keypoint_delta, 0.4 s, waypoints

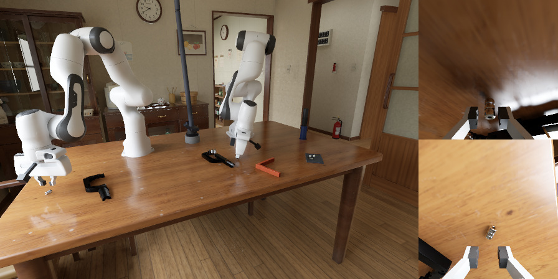R -655 407 782, 0 100 0, -100 0 2, 26. L 141 433 1102, -20 98 4, -12 1 -99, 26. Camera 1218, -1 30 95, 100 3 0

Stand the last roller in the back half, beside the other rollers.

R500500500500500500500500500 L471495504552504518545505467
